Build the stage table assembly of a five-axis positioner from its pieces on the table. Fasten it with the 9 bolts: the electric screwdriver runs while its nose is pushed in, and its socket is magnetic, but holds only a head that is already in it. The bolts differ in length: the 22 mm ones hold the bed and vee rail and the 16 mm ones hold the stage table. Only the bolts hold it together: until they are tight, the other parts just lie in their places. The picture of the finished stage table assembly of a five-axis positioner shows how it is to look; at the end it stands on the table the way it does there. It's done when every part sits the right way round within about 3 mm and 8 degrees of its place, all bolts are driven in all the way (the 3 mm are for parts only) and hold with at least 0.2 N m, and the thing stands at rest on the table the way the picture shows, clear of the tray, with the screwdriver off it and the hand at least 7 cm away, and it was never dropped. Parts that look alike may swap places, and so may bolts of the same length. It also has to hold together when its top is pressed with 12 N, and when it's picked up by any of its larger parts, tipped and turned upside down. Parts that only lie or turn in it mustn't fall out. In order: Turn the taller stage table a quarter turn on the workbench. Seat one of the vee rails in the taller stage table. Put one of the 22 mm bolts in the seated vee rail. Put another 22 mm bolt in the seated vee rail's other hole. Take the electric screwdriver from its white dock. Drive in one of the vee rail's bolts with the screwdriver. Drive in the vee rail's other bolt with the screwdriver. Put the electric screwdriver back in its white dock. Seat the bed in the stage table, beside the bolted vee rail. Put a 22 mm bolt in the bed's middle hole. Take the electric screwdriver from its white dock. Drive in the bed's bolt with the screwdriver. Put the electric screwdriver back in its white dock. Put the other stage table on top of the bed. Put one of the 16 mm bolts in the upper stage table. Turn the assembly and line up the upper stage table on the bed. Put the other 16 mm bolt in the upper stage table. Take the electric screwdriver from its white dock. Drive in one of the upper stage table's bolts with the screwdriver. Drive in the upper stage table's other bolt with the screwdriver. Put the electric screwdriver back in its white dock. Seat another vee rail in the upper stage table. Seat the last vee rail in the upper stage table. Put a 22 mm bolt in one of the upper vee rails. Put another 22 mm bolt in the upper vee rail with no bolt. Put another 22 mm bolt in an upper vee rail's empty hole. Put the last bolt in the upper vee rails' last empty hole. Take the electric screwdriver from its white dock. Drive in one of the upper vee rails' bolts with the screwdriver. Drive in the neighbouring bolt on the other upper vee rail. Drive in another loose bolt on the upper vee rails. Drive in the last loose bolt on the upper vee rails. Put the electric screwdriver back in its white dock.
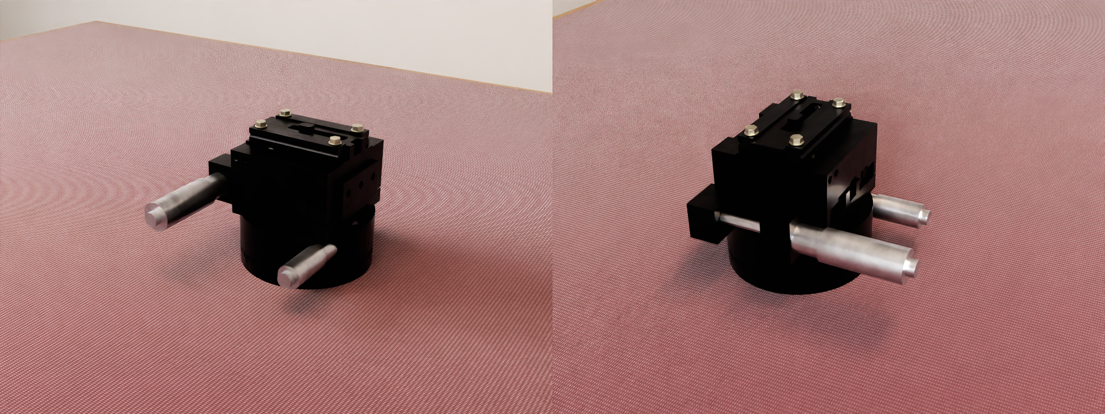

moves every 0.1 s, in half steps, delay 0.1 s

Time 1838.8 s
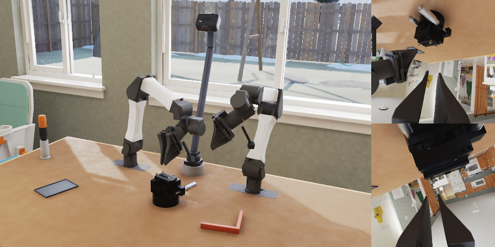C517 R481646610447542426576486437028 L525625596419559500500500400017

R406476506514518498515
R380486505515524495500
R370496512518526497515
R372504525520526496500
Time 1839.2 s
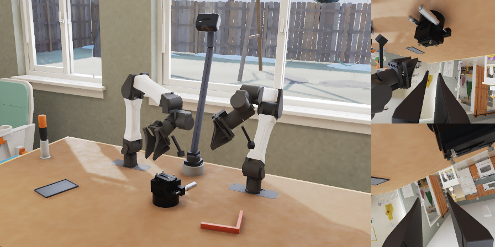C517 R465642611440547436568490428056 L525625596419559500500500400017

R372508533519526494506
R376510540519524492500
R379510547518524490500
R379510556517526488500
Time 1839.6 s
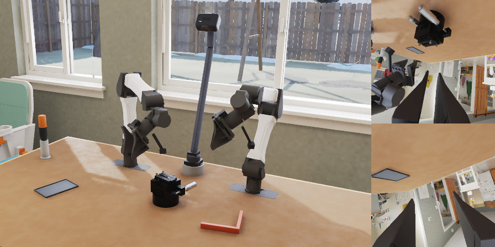C517 R443643616433556452556496417066 L525625596419559500500500400017

R381508561517528488500
R380506560517528487500
R381502555516530485500
R383498556513530481500
